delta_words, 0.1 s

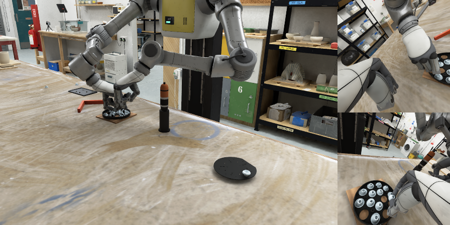R -235 412 1130, 5 99 12, 99 -3 -12, 3, tips 17 37 122, 18 65 124, 7 47 74, -11 44 65. L -165 353 1006, 0 100 0, 92 0 38, 0, tips 22 -48 87, 19 -51 134, 7 -48 80, -11 -43 71. Base. Camera 457, 0 35 94, 100 -1 0

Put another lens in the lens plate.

R down 13 near 6 tipaway 0 close 3t500503499i500497499m500500500r500500500 L right 0t500500500i500499501m500500500r500500500 B500500500
